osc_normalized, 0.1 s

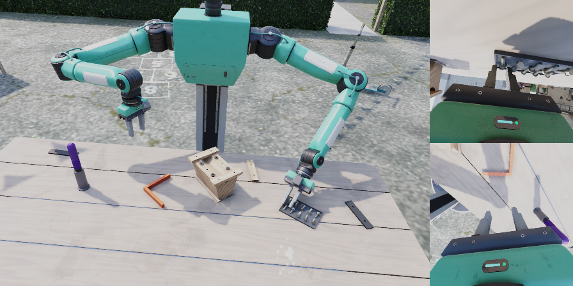R 478 -252 1012, 0 1 -100, 87 -50 0, 46. L 581 362 782, 62 -44 -65, 58 82 0, 21. Base. Camera 1412 95 1659, -81 -4 -59, -7 100 4

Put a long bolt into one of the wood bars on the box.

[0.000, 0.000, 0.000, 0.000, 0.000, 0.000, 0.15, -0.003, 0.000, 0.000, 0.000, 0.000, 0.000, 1.00, 0.000, 0.000, 0.000]
